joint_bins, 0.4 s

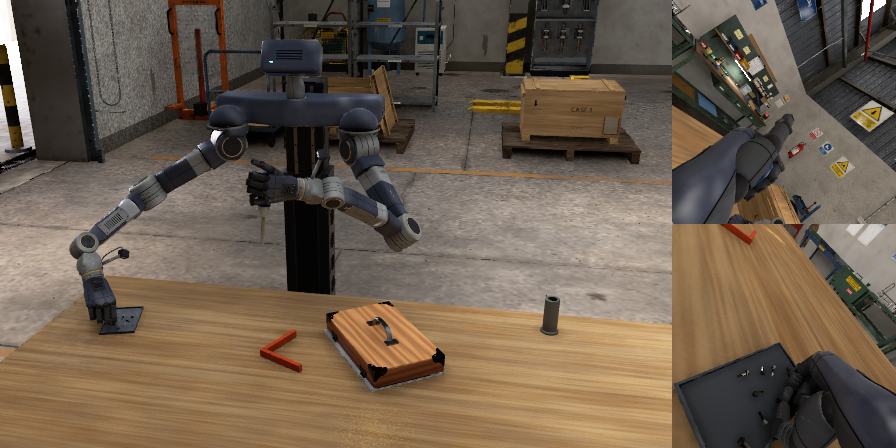R joints 60 62 -81 41 105 -60 -77, 561 -426 -1, 3 3 -100, 73 68 4, 0, tips 18 38 106, 20 52 108, 7 43 74, -10 40 66, -21 39 59. L joints 42 45 -62 109 96 -27 50, 469 -31 433, -17 -97 18, -98 15 -13, 0, tips 64 -96 79, 22 -43 79, 5 -40 77, -11 -39 76, -29 -48 77. Torso joints 554. Base. Camera 2122 532 946, -92 -18 -35, -19 98 -1

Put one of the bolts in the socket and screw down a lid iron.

127 122 145 129 111 122 130 0 128 130 127 128 126 126 128 128 126 128 128 126 128 128 127 128 128 128 128 128 128 129 0 128 128 128 128 128 128 128 128 128 128 128 128 128 128 128 128 128 128 128
